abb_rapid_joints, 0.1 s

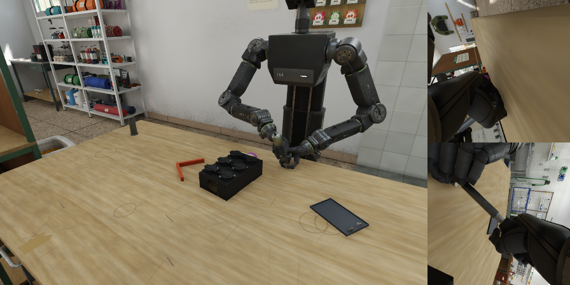R joints 37 17 -65 93 38 -34 -60, 506 107 94, 73 23 -64, -28 96 2, 0, tips 30 53 86, 17 30 59, 5 26 62, -7 23 59, -18 23 58. L joints -16 28 -27 110 40 -19 -95, 408 103 4, 85 1 -53, -1 100 0, 0, tips 15 -34 90, 16 -45 91, 5 -37 55, -8 -35 49, -18 -35 44. Torso joints 751. Base. Camera 1338 426 577, -72 -55 -42, -59 81 -5
T_ROB_R: MoveAbsJ [36.5,16.9,-65.3,93.0,38.2,-34.5,-60.4], vmax, fine, tool0;
T_ROB_R: g_MoveTo 0.0;
T_ROB_R: Set_thumb [29.6,53.5,85.9];
T_ROB_R: Set_index [16.6,30.3,58.5];
T_ROB_R: Set_middle [4.7,26.1,62.2];
T_ROB_R: Set_ring [-7.1,22.8,59.0];
T_ROB_R: Set_little [-17.7,22.9,58.1];
T_ROB_L: MoveAbsJ [-15.8,28.4,-27.0,109.7,40.0,-18.7,-95.0], vmax, fine, tool0;
T_ROB_L: g_MoveTo 0.0;
T_ROB_L: Set_thumb [15.1,-33.5,89.6];
T_ROB_L: Set_index [16.1,-45.3,90.9];
T_ROB_L: Set_middle [5.4,-37.3,54.9];
T_ROB_L: Set_ring [-8.3,-35.0,48.9];
T_ROB_L: Set_little [-18.4,-34.6,44.2];
Set_torso [750.9];
Set_base [0.0,0.0,0.0];

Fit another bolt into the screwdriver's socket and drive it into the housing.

T_ROB_R: MoveAbsJ [36.6,16.9,-65.3,93.2,38.2,-34.7,-60.3], vmax, fine, tool0;
T_ROB_R: Set_thumb [28.8,55.2,85.3];
T_ROB_R: Set_index [16.8,37.3,46.5];
T_ROB_R: Set_middle [4.4,40.1,49.2];
T_ROB_R: Set_ring [-8.8,37.7,45.0];
T_ROB_R: Set_little [-18.1,34.4,36.2];
T_ROB_L: MoveAbsJ [-15.9,28.3,-27.0,109.7,39.9,-18.8,-95.0], vmax, fine, tool0;
T_ROB_L: Set_thumb [16.9,-38.8,86.7];
T_ROB_L: Set_index [16.5,-40.8,88.4];
T_ROB_L: Set_middle [5.4,-37.3,54.2];
T_ROB_L: Set_ring [-8.3,-36.1,47.2];
T_ROB_L: Set_little [-18.4,-35.3,42.7];
Set_base [0.0,0.1,0.0];
